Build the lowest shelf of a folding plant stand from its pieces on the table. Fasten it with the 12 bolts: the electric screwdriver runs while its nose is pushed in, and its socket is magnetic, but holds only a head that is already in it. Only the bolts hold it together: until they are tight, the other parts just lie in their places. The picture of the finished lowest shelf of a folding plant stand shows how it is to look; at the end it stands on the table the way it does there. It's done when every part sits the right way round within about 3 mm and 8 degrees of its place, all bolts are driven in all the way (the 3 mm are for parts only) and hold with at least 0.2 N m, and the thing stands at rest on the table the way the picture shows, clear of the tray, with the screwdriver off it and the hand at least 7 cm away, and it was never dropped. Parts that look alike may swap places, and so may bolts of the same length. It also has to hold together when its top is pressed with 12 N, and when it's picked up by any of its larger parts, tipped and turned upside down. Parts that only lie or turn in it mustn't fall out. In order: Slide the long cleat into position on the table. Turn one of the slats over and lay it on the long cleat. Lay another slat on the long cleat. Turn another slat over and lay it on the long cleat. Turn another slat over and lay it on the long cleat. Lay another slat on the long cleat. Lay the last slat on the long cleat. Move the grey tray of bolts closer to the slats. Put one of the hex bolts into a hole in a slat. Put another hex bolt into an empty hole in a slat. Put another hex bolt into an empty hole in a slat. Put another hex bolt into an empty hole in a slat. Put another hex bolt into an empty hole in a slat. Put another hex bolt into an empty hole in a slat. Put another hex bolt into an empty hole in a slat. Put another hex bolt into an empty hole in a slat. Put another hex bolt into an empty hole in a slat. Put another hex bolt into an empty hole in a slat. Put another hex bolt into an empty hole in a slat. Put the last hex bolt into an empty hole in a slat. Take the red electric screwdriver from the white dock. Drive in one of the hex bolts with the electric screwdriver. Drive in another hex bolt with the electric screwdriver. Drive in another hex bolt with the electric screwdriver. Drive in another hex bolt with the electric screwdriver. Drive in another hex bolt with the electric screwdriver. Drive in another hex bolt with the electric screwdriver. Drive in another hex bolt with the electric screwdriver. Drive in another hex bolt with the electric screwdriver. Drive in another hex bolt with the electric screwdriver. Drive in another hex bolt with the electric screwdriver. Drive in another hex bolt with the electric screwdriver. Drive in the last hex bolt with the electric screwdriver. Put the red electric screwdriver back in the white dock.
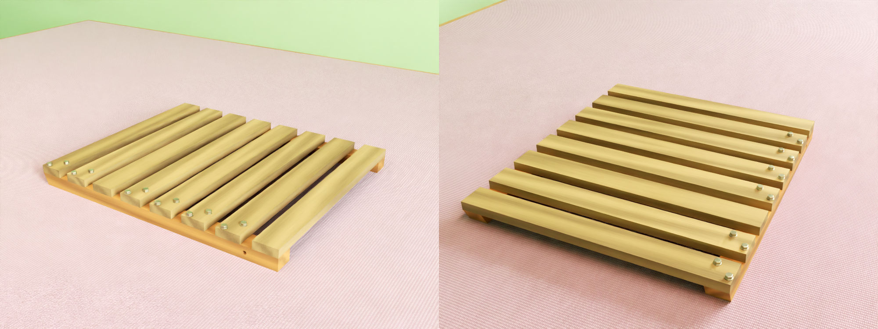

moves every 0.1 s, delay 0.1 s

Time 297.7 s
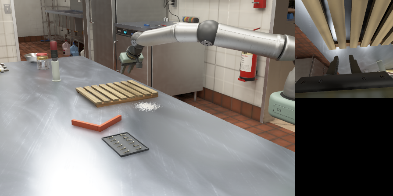C517 R468595658464576554413494450029e559534573

hold
hold
hold
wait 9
R500500495500500500540
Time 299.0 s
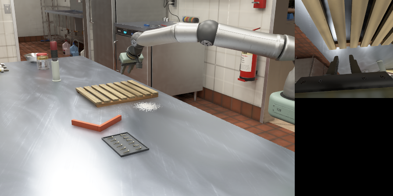C517 R468595659464576554413494450029e559534573

R501501487499500499540
R501501475497500498540
R501502464496500498540
R502502454496500498526
